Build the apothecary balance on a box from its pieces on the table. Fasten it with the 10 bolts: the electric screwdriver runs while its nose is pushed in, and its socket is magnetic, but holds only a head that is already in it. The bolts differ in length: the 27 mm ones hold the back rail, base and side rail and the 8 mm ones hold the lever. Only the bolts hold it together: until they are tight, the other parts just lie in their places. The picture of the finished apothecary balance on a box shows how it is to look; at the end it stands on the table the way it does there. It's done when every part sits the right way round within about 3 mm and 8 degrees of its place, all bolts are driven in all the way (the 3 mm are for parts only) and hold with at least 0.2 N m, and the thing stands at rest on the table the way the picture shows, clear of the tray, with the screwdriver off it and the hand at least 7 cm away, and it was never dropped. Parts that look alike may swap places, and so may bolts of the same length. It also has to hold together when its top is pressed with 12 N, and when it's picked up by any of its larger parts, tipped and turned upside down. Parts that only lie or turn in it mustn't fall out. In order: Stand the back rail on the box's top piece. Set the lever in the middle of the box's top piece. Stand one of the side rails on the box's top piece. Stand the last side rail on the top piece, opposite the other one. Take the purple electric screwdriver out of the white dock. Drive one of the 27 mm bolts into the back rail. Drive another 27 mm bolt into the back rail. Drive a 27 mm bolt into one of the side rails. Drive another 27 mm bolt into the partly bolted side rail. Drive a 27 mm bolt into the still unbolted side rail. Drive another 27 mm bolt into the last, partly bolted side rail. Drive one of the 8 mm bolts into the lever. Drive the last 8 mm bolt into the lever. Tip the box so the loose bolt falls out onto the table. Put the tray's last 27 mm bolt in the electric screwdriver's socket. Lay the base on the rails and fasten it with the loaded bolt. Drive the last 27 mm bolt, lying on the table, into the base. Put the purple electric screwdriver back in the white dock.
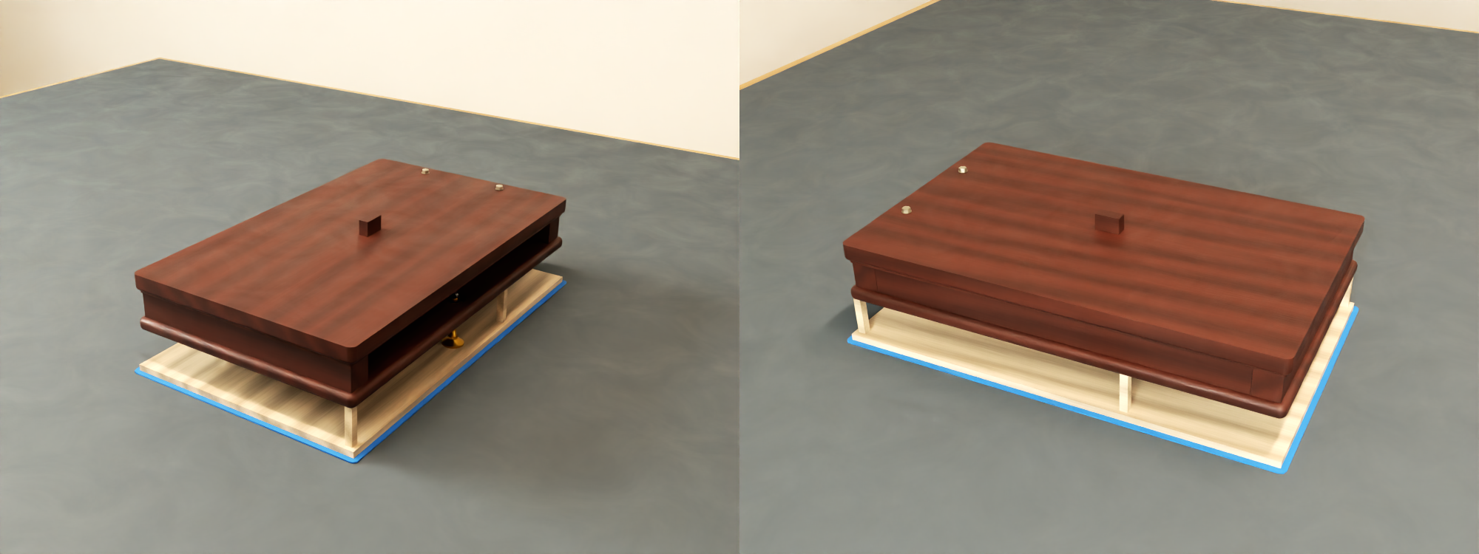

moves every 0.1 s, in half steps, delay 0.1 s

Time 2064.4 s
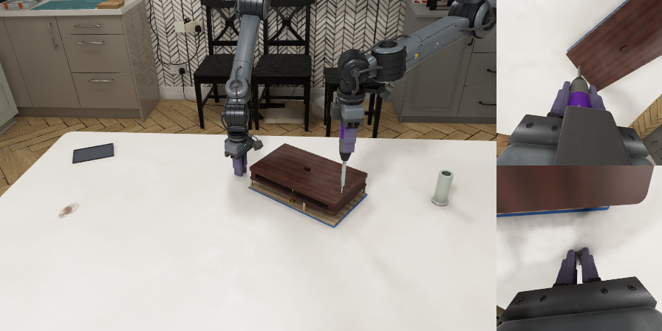C532 R485701554500600499445499416014e501575607 L558645495500600502495498600035e638573529

hold
hold
hold
hold
L500504500
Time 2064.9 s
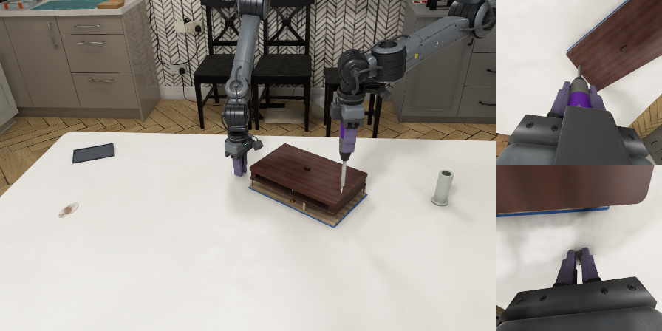C532 R485701554500600499445499416014e501575607 L558645495500600502495498600035e638573529

L500512500
L500514500
L500514500
L500516500
L500516500
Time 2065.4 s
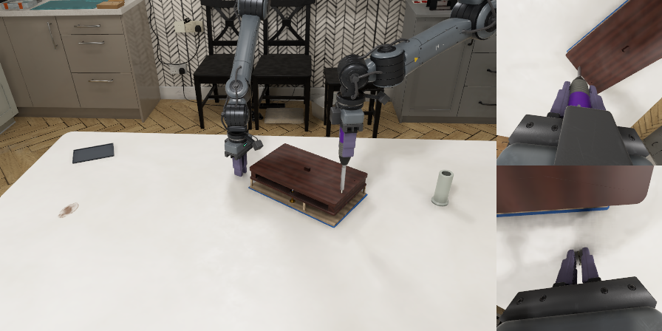C532 R485701554500600499445499416014e501575607 L558649495500600502495498600035e639573526

L500512500
L501512502
hold
L501508502
hold
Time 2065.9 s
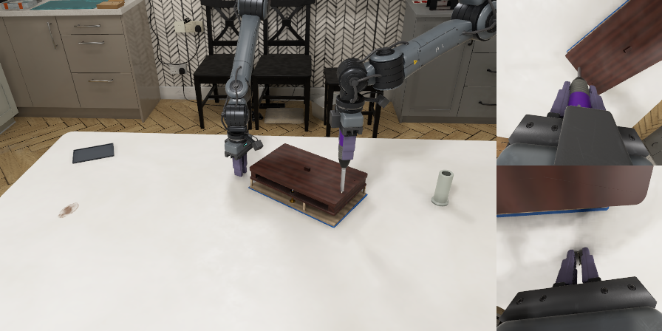C532 R485701554500600499445499416014e501575607 L558650495500600502495498600035e639573524

hold
hold
hold
hold
L501508502
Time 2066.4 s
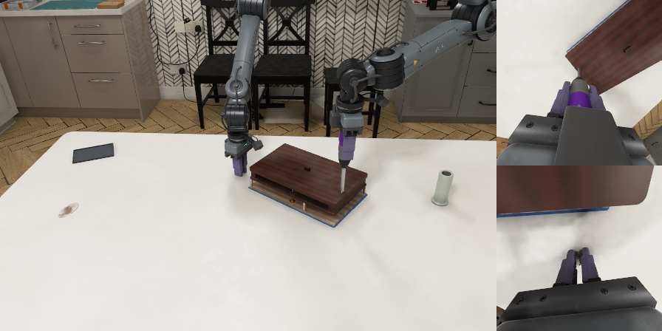C532 R485701554500600499445499416014e501575607 L558650495500600502495498600035e639573524

hold
hold
hold
L501508502
hold
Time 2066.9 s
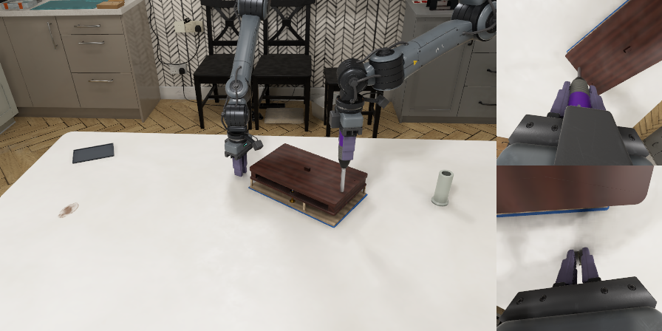C532 R485701554500600499445499416014e501575607 L558650495500600502495498600035e639573524

L501508502
hold
L501508502
hold
L501508502
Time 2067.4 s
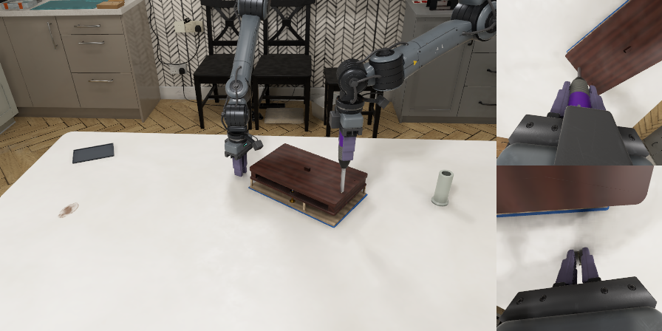C532 R485701554500600499445499416014e501575607 L558651495501600502495498600035e639573524

hold
hold
L501508502
hold
L501508502
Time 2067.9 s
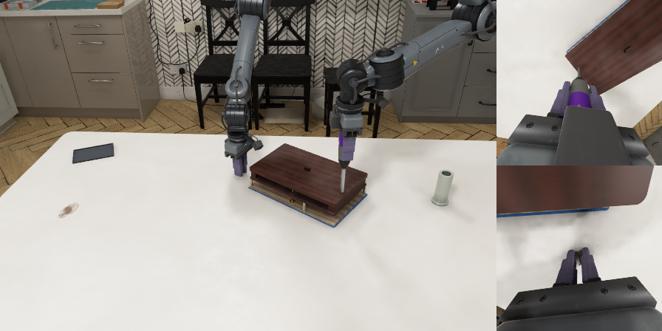C532 R485701554500600499445499416014e501575607 L558651495500600502495498600035e639573524

hold
L501508502
hold
L501508502
hold
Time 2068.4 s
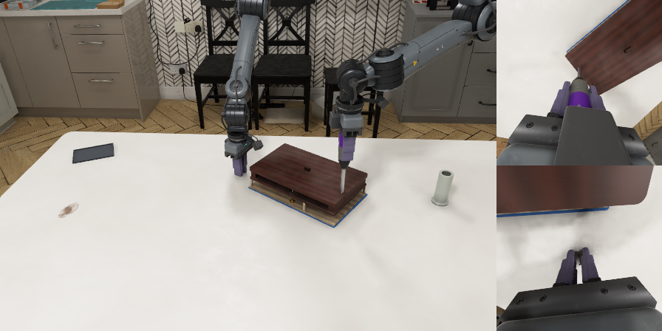C532 R485701554500600499445499416014e501575607 L558651495501600502495498600035e639573524

L501510502
hold
hold
hold
L501508502
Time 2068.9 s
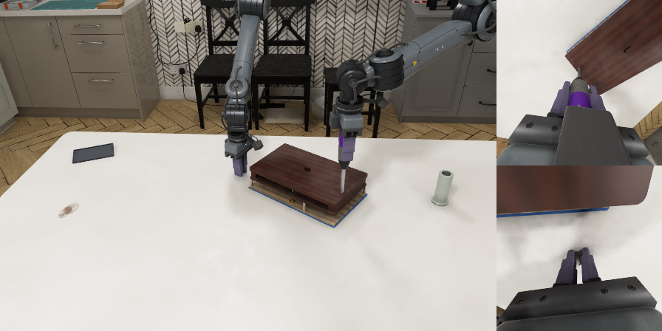C532 R485701554500600499445499416014e501575607 L558651495501600502495498600035e639573524

hold
hold
L501508502
hold
hold
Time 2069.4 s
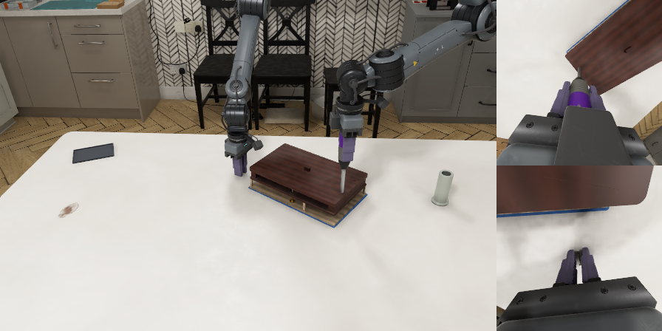C532 R485701554500600499445499416014e501575607 L558651495501600502495498600035e638573524

L501508502
hold
hold
L501508502500500500500
hold
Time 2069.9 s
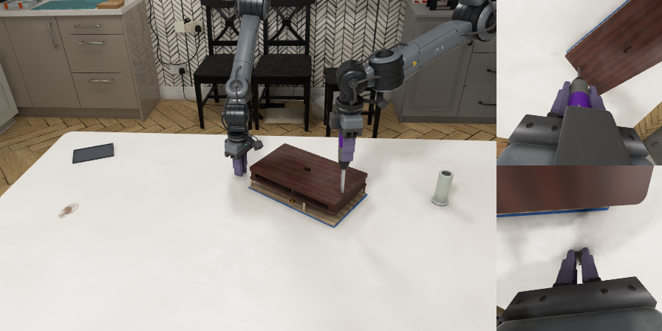C532 R485701554500600499445499416014e501575607 L558651495501600502495498600035e639573523

hold
L501508502
hold
L501510502
hold
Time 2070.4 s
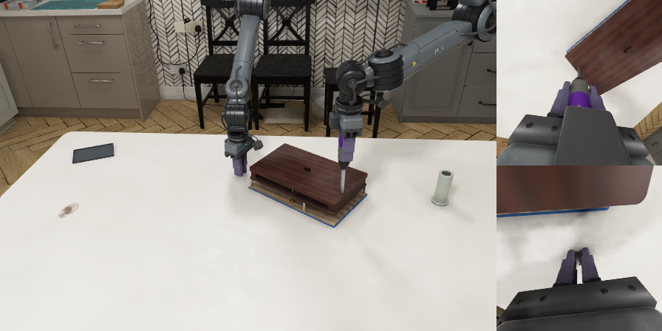C532 R485701554500600499445499416014e501575607 L558652495501600502495498600035e639573523

hold
hold
L503508501
hold
hold
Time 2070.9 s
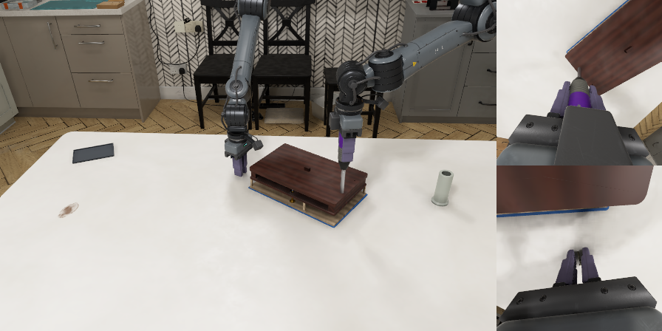C532 R485701554500600499445499416014e501575607 L558652495501600502495498600035e639573523

L501510502
hold
hold
hold
hold
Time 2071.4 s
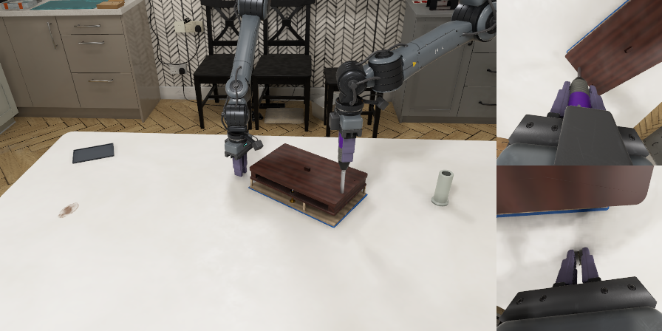C532 R485701554500600499445499416014e501575607 L558652495501600502494498600035e639573523

R500500500500500500486
hold
hold
hold
hold
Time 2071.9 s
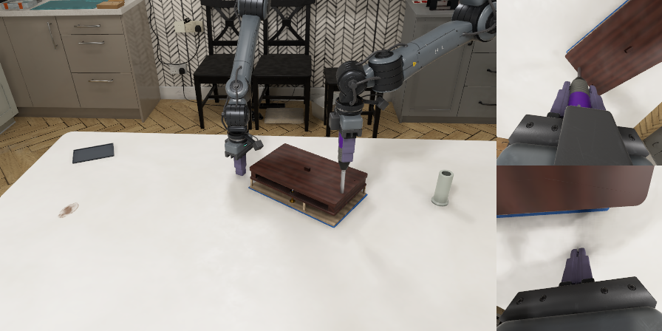C532 R485701554500600499445499416002e501575607 L558652495501600502495498600035e639573523

hold
hold
hold
hold
hold
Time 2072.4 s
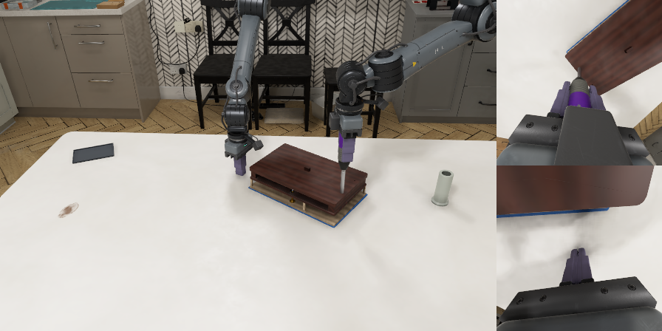C532 R485701554500600499445499416001e501575607 L558652495501600502495498600035e639573523

hold
hold
hold
hold
hold
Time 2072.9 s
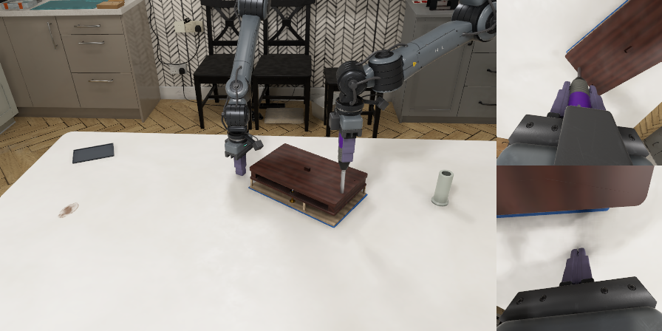C532 R485701554500600499445499416001e501575607 L558652495501600502495498600035e639573523

hold
hold
hold
hold
hold
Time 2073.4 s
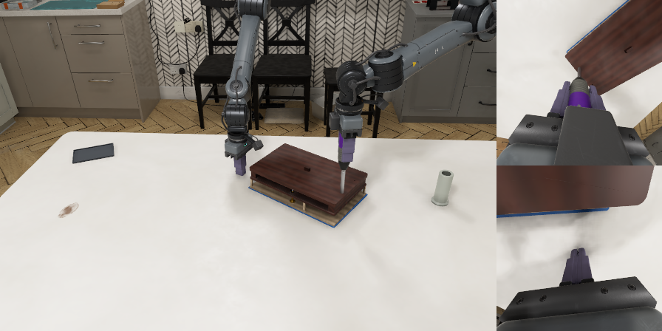C532 R485701554500600499445499416001e501575607 L558652495501600502495498600035e639573523

hold
hold
hold
hold
hold
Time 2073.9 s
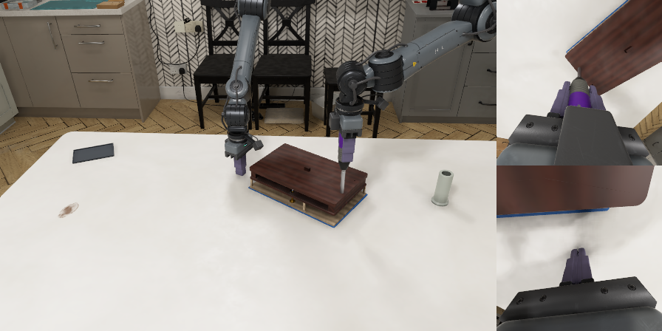C532 R485701554500600499445499416001e501575607 L558652495501600502495498600035e639573523

hold
R498496501
R498490501
R496482501499498503500
R496476500499494503500
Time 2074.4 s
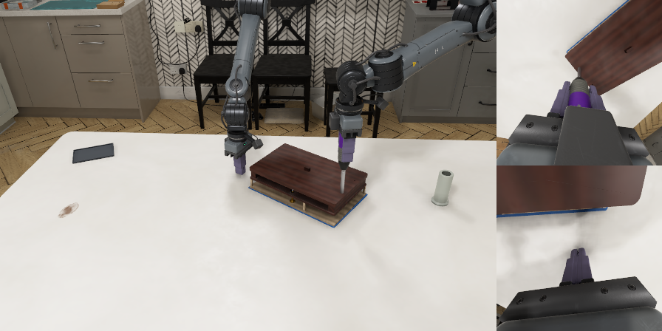C532 R485700554499600499445499416001e501575608 L558652495501600502495498600035e639573523

R494474496498488505500
R492474490494484511500
R488478492493478516500
R487484488491474516500
R485488484489472517500
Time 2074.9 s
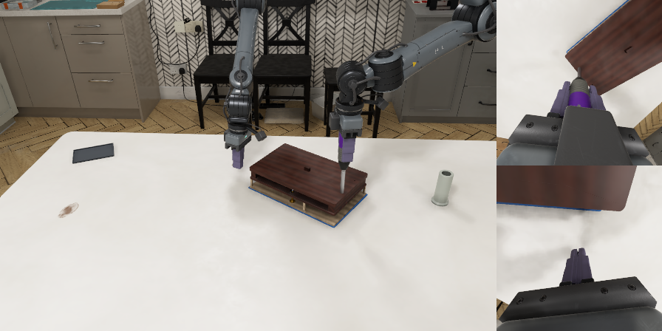C532 R482693552490599494459490409001e499573615 L558652495501600502495498600035e639573523

R489488487490470519500
R489488487490470519500
R487488484490472519500e470492505
R484488481490472519500
R486488482490470519500
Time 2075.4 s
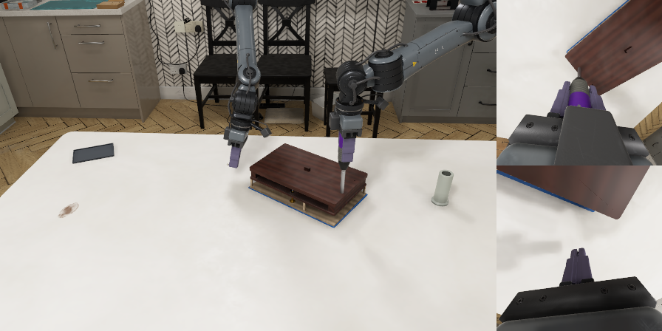C532 R479690547477595480489477403001e492571618 L558652495501600502495498600035e639573522

R490488485490470519500
R487486484490472519500
R485486482490472519500
R487486484490470519500
R488486485491470516500
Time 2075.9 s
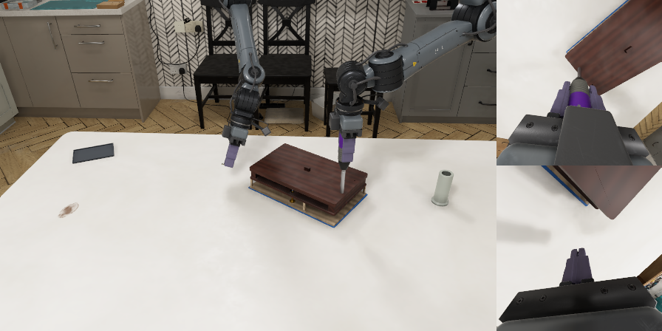C532 R475686542468588464521469407001e487569618 L558652495501600502495498600035e639573523

R490486487491472516500
R490486485490472519500
R493486483490470519500
R493486481490470519500
R492486484490472519500
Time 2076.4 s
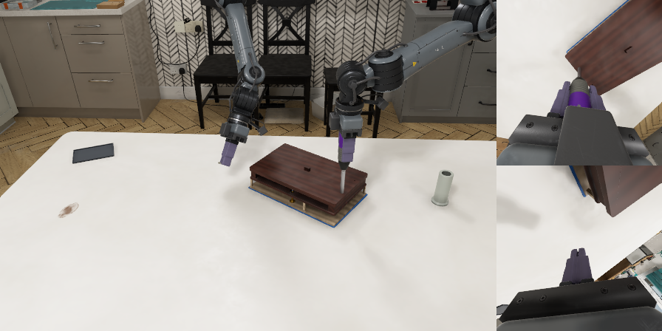C532 R472682537467578447551468420001e482568618 L558652495501600502495498600035e639573522

R492486484490472519500
R492484484489470517500e476496492
R489482483489470517500
R490484485490472519500
R492484484490472519500
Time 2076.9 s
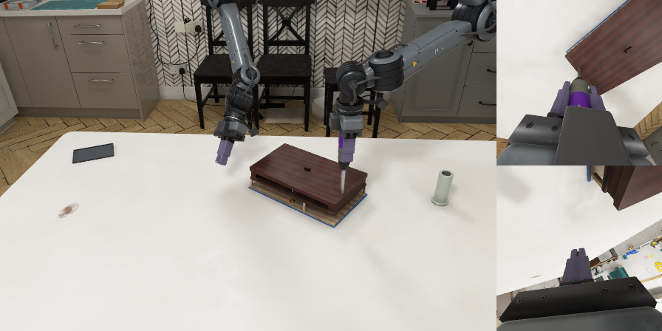C532 R469678532471566431576473442001e477567617 L558652495501600501495499600035e638573523

R492486486492470518500
R490486487492470518500
R492484486489470517500
R493484488489470517500
R492484486490472519500
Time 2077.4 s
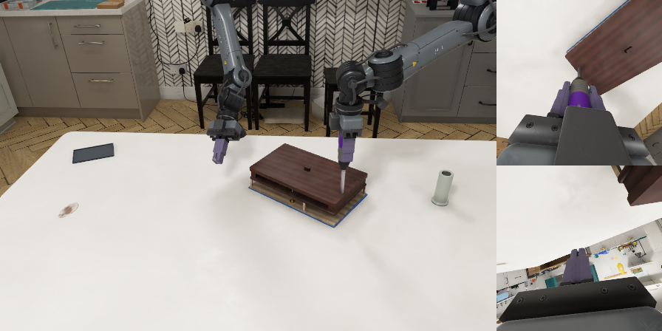C532 R467673528482555419593484468001e472566615 L558652495501600502495498600035e639573522

R494486485490472519500
R494486485490470519500
R495488487492470518500
R495488487491472516500
R495488487489472517500
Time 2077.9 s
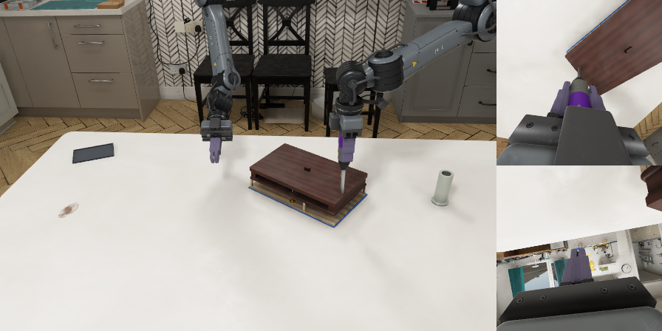C532 R466669524496546411600500496001e467565611 L558652495501600502495498600035e639573523

R495486487490470519500
R495486487490470519500
R493486488491470516500
R496486489491470516500
R494486490490472519500
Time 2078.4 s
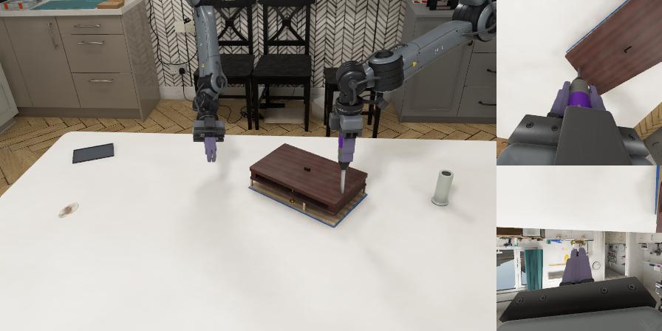C532 R465665520515538409596518523001e461564606 L558652495501600502495498600035e639573523

R496486491490472519500
R494486490490470519500
R494488490491472516500
R496490491492476514500
R500494494495482510500
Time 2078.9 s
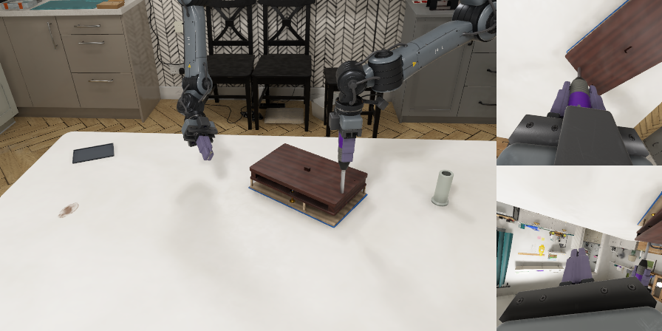C532 R464661516533534412581537545001e456562600 L558652495501600502495498600035e639573522

R499496496497488508500
R499496498498494505500
hold
hold
hold
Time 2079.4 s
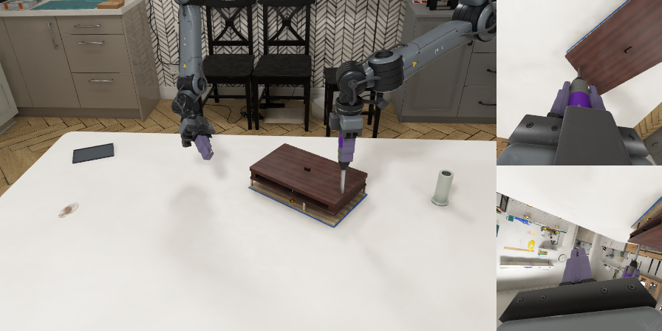C532 R464660516538534414576542550001e453561597 L558652495501600502495498600035e639573523

hold
hold
hold
hold
hold
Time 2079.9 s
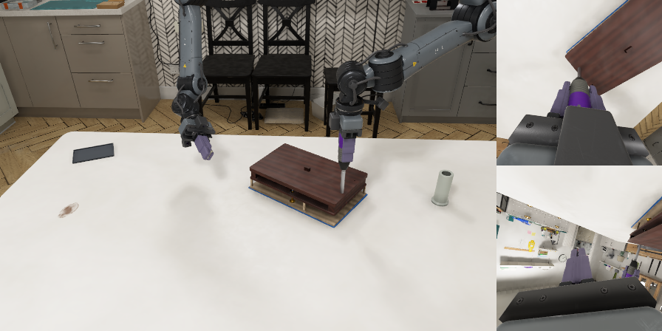C532 R464660516538534414576542550001e453561597 L558652495501600502495498600035e639573523

hold
hold
hold
hold
hold
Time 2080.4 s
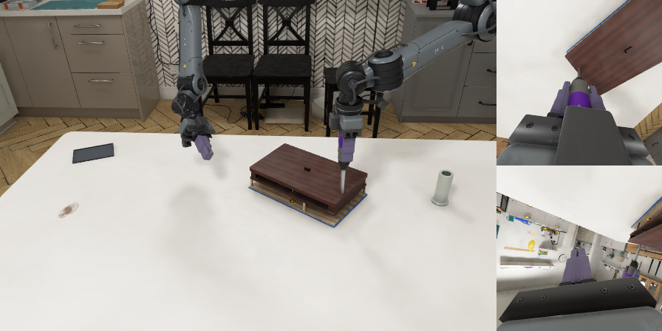C532 R464661516538534414576542550001e453561597 L558652495501600502495498600035e639573522

hold
hold
hold
hold
hold
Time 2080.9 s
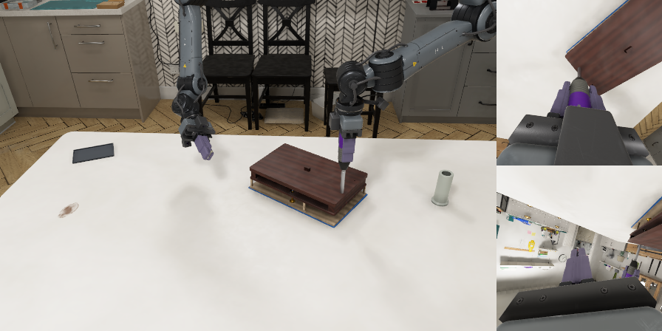C532 R464660516538534414576542550001e453561597 L558652495501600502495498600035e638573523

hold
L501510502
hold
hold
hold
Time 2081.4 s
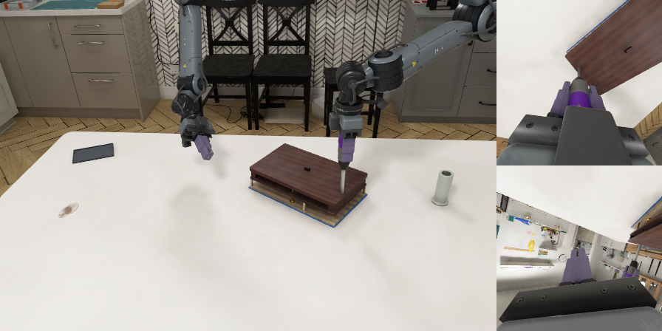C532 R464661516538534414576542550001e453561597 L558652495501600502495498600035e639573522

hold
hold
hold
hold
hold
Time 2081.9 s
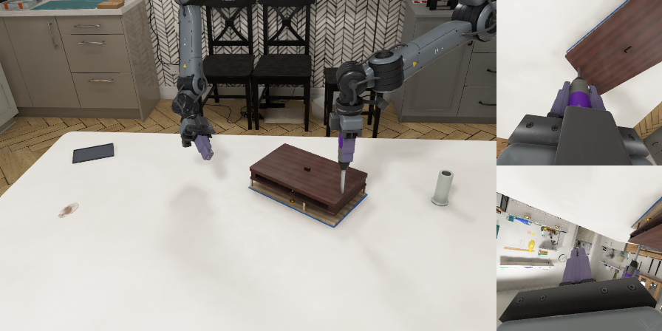C532 R464661516538534414576542550001e453561597 L558652495501600502495498600035e638573523

hold
hold
hold
hold
hold
